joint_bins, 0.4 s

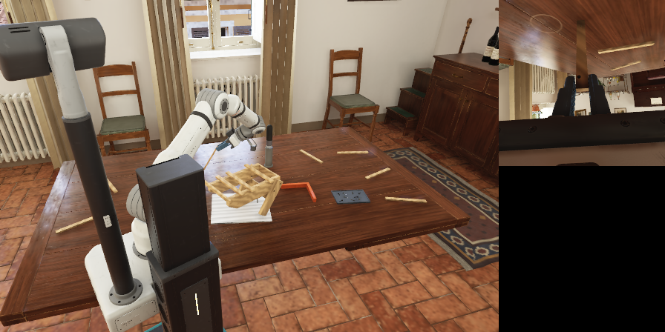R joints 66 53 75 50 81 49, 460 -477 147, 59 55 -59, -68 73 0, 16. Torso joints 455. Base. Camera -782 227 874, 70 -50 -50, -58 -82 0

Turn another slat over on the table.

129 126 124 81 98 143 28 128 128 128 128
